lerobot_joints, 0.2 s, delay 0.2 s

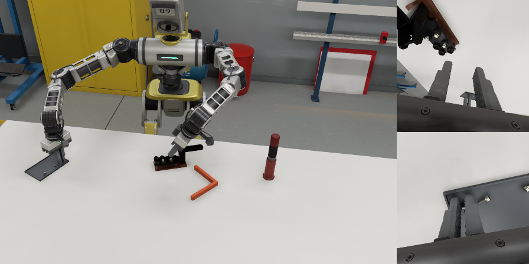R joints 58 59 -59 75 -106 88 -47, 484 -427 16, 0 0 -100, 85 -52 0, 8. L joints 96 14 -104 46 -47 82 95, 560 50 148, -19 -46 -87, 93 -37 0, 32. Torso joints 325. Base. Camera 1684 150 1055, -81 -1 -59, -3 100 2
{"right_j1.pos": 58.1, "right_j2.pos": 58.6, "right_j3.pos": -59.1, "right_j4.pos": 74.6, "right_j5.pos": -105.9, "right_j6.pos": 88.4, "right_j7.pos": -46.9, "right_grip.pos": 7, "left_j1.pos": 96.5, "left_j2.pos": 14.2, "left_j3.pos": -104.0, "left_j4.pos": 46.2, "left_j5.pos": -46.9, "left_j6.pos": 81.6, "left_j7.pos": 95.4, "left_grip.pos": 29, "t1.pos": 325.0, "forward.pos": 0.0, "left.pos": 0.0, "turn_left.pos": 0.0}

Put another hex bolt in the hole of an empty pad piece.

{"right_j1.pos": 59.3, "right_j2.pos": 58.9, "right_j3.pos": -58.5, "right_j4.pos": 75.6, "right_j5.pos": -104.7, "right_j6.pos": 90.6, "right_j7.pos": -46.7, "right_grip.pos": 0, "left_j1.pos": 96.4, "left_j2.pos": 14.2, "left_j3.pos": -104.0, "left_j4.pos": 46.2, "left_j5.pos": -46.9, "left_j6.pos": 81.6, "left_j7.pos": 95.3, "left_grip.pos": 29, "t1.pos": 325.0, "forward.pos": 0.0, "left.pos": 0.0, "turn_left.pos": 0.0}
